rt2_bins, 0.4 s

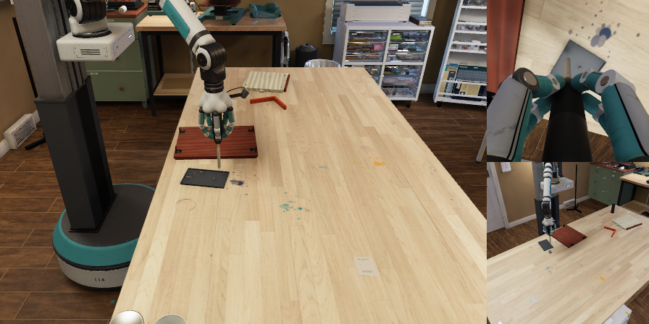R 576 -417 920, 4 1 -100, -53 -85 -3, 26, tips 0 -19 147, 18 -5 147, 12 17 146, -13 18 147, -20 -6 146. Base. Camera 683 -1569 1505, -2 86 -52, 100 2 0

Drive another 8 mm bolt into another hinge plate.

0 129 128 128 127 130 131 237 128 128 128 128 128 128 128 128 128 128 128 128 128 128 128 128 128 128
